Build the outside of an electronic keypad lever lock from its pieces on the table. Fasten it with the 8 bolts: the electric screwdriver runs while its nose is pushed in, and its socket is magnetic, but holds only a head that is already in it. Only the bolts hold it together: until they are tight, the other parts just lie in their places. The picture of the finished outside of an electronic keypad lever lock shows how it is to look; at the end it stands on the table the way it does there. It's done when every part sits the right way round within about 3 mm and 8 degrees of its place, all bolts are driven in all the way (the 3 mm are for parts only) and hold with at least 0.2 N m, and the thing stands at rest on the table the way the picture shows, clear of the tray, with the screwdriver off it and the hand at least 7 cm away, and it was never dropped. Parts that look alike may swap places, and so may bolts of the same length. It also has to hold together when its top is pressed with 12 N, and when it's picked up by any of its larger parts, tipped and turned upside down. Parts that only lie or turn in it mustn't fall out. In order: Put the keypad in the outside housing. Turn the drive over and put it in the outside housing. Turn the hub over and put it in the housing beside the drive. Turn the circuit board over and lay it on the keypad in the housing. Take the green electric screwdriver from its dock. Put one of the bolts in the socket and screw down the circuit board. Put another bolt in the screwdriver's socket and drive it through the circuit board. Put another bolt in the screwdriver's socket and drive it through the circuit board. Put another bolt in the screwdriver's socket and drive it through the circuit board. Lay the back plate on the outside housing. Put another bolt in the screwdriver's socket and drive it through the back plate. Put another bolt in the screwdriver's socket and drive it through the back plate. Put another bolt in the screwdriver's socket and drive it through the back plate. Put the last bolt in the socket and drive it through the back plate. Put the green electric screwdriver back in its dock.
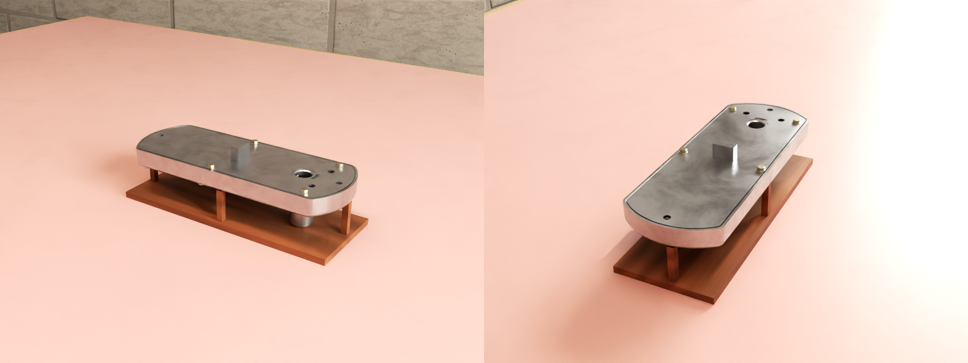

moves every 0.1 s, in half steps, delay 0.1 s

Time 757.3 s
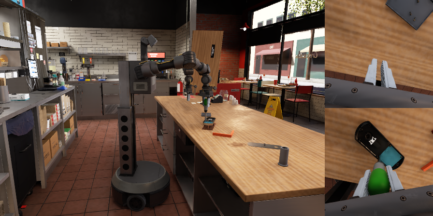C512 R589584698503600503559501419035e548493654 L565592816500600500519500402011e546494866

R500500500
hold
hold
hold
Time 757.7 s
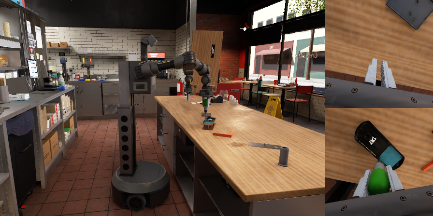C512 R589585698503600502559500419035e548493654 L565592816500600500519500402011e546494866

hold
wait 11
R500502500
R500508500
R500512500
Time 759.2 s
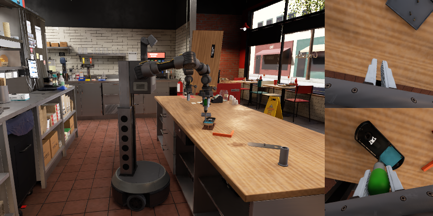C512 R589585698503600502559500419035e548493654 L565592816500600500519500402011e546494866

R500512500
R501510498
R501510498
hold
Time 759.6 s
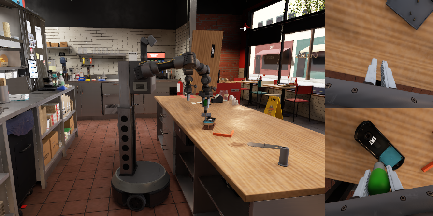C512 R589586698503600502559500420035e548493655 L565592816500600500519500402011e546494866

R501510498500500500500
hold
R500512500
hold
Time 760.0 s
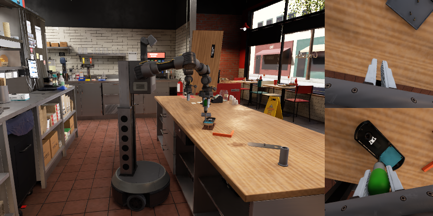C512 R589586698503600502559500419035e548494655 L565592816500600500519500402011e546494866

hold
R501512498
hold
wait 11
Re504556484
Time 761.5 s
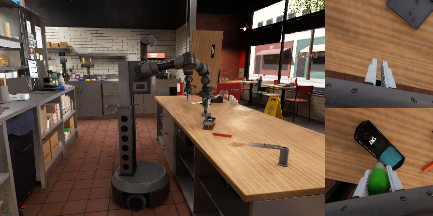C512 R589586698503600502559500419035e548494655 L565592816500600500519500402011e546494866

hold
hold
hold
R501508498500498500500
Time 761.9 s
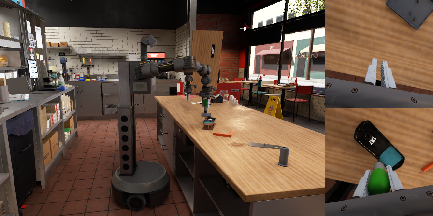C512 R589586698503600502559500419035e549500653 L565592816500600500519500402011e546494866

R503506499500496500500e501492503
R503500499500494500500
R502494501500492500500e498480504
R500492500
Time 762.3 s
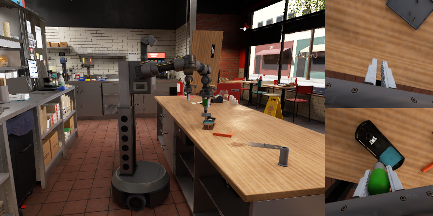C512 R589585698502600502562500421035e549498653 L565592816500600500519500402011e546494866

R498490499
R497488501
R497488501
hold
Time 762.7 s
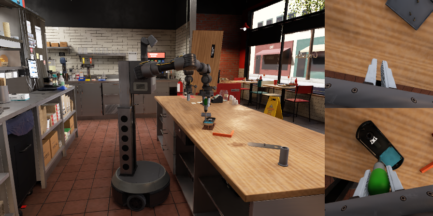C512 R589584698502600502563500422035e548496653 L565592816500600500519500402011e546494866

R500496500
hold
hold
hold
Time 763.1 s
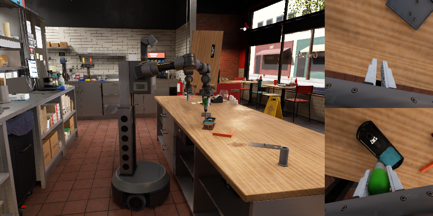C512 R589583698502600502563500422035e548495653 L565592816500600500519500402011e546494866

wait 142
R500494500
R500488500e496484503
R500474500e493466505
R498454499
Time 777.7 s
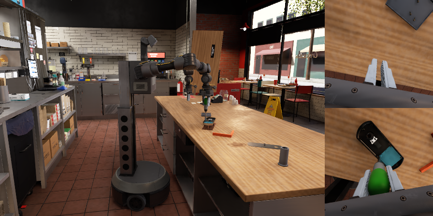C512 R589583698502600502563500422035e548495654 L565592816500600500519500402011e546494866

R498438499
R498432499e486450504
R500440500e486446508
R500458500
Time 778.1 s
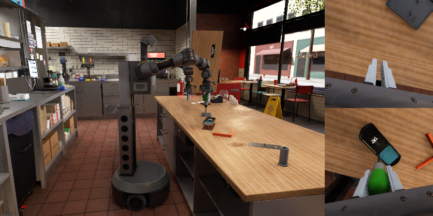C512 R589572698503600502563500422035e546486654 L565592816500600500519500402011e546494866

R499476502e492472507
R500486500
R500490500
hold
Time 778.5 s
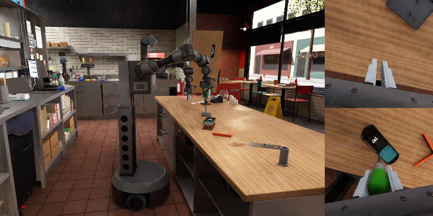C512 R589566698503600502563500422035e544479656 L565592816500600500519500402011e546494866

hold
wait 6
B500500499
R497498496 L501500498 B500500495
R495498488500502500500 L505500491500502500500 B500500487
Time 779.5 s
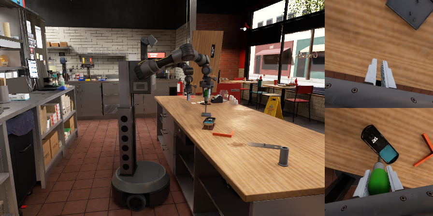C512 R589566698502600502563500422035e544479656 L565592816500600500519500402011e546494866

R491498475500504500500 L510498478500504500500 B500500478
R486498463500506500500 L514498467500508500500 B500500470
R482498458501508498500 L516498463500508500500 B500500462
R480498462501508498500 L513500464501508498500 B500500455
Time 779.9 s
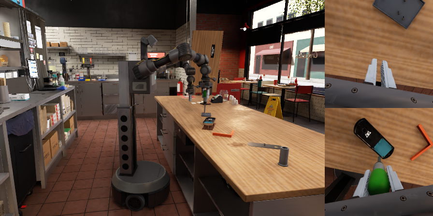C512 R584566686503600502557500418035e537479647 L570592806500600499511499401011e554494857

R479496463500508500500 L512500466501508498500 B500500448
R479496468499508502500 L509498466500508500500 B500500442
R478498470500508500500 L508498468500506500500 B500500435
R479500472500506500500 L505498471500506500500 B500500430
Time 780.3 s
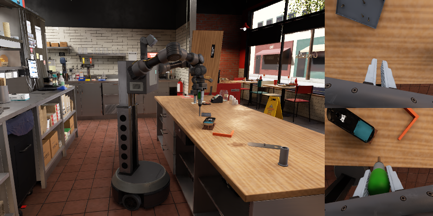C512 R569566661503600501539500408035e517479628 L579592780500600500491500400011e571494834

R478498474500506500500 L502500471500506500500 B500500425
R478498479 L500498475500506500500 B500500420
R479496484500504500500 L498500478 B500500418
R481496489500504500500 L498498483498504499500 B500500415
